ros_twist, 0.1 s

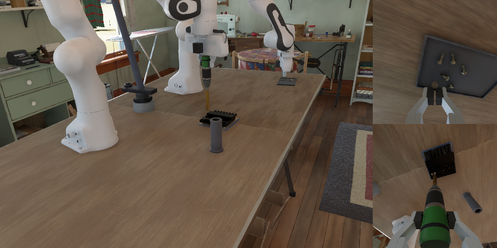R 365 -40 1013, 0 0 -100, 94 -35 0, 35. L 496 723 797, 1 -1 -100, 37 -93 1, 3. Camera 875 -1063 1251, -47 79 -39, 87 49 -6

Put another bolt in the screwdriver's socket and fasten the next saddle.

right_twist: {linear: {x: 0.000, y: 0.000, z: 0.000}, angular: {x: 0.00, y: 0.00, z: 0.00}}
right_gripper: {position: 0.025}
left_twist: {linear: {x: 0.031, y: -0.129, z: 0.130}, angular: {x: -0.22, y: -0.21, z: -0.23}}
left_gripper: {position: 0.000}
